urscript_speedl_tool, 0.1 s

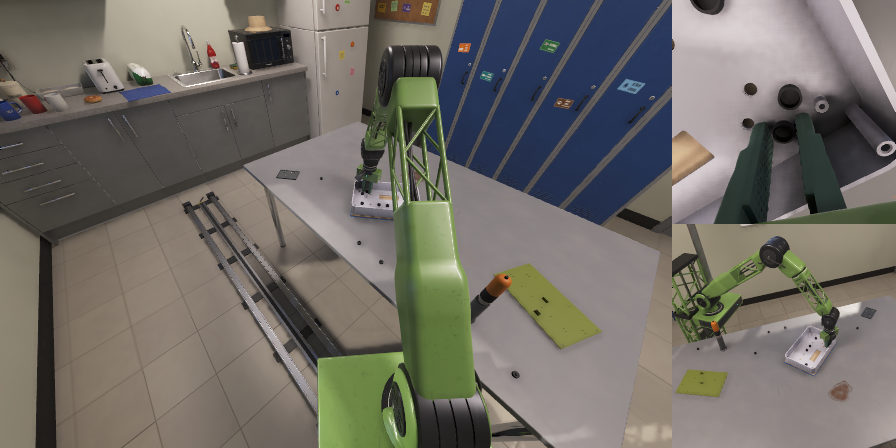R 157 734 934, 0 100 0, -87 0 50, 21. Base. Head -4 46. Camera 745, 0 72 70, 100 0 0

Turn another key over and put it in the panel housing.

speedl(in_tool([0.002, 0.000, -0.022, 0.00, 0.00, 0.00]), a=5)
rq_move(202)
set_base([0.000, 0.000, 0.00])
set_head([0.00, 0.00])
